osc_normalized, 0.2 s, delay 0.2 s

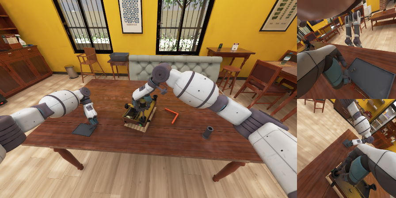R 665 37 243, 10 -6 -99, 0 100 -6, 22, tips 22 31 153, 34 74 154, 8 73 154. L 699 431 29, -17 3 -99, 65 75 -9, 2, tips 25 -42 133, 27 -74 135, 9 -54 92. Base. Head 0 38. Camera 216 0 663, 79 0 -62, 0 -100 0

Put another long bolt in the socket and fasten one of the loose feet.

[0.004, 0.006, -0.028, -0.007, -0.007, 0.000, 0.87, 0.000, 0.000, 0.000, 0.000, 0.000, 0.000, 0.000, 0.000, 0.000, 0.000, 0.000, 0.000, 0.000, 0.000, 0.000, 0.97, 0.000, 0.000, 0.000, 0.000, 0.000, 0.000, 0.000, 0.000, 0.000, 0.000, 0.000, 0.000, 0.000, 0.000]
